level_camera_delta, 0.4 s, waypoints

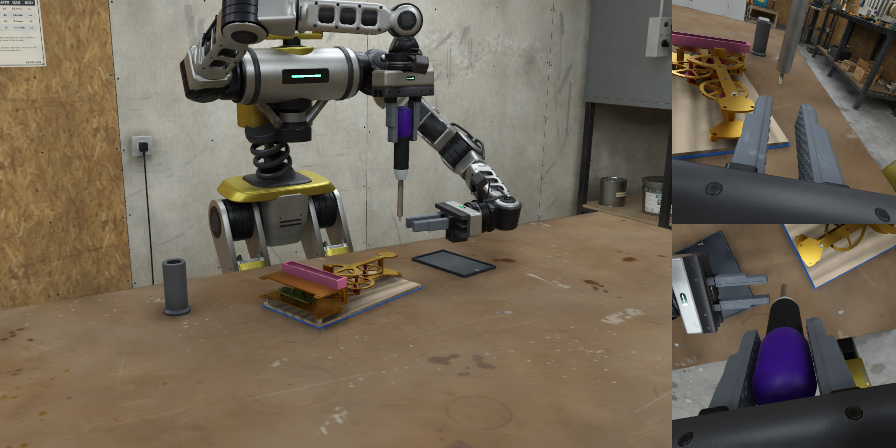R 126 173 1322, 1 100 -1, -87 0 -49, 35. L 156 355 1344, -94 2 -34, -34 -2 94, 20. Base. Camera 450, 0 25 97, 100 1 0

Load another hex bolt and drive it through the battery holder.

R469493443500500500465 L545450540536474478500 B500500500
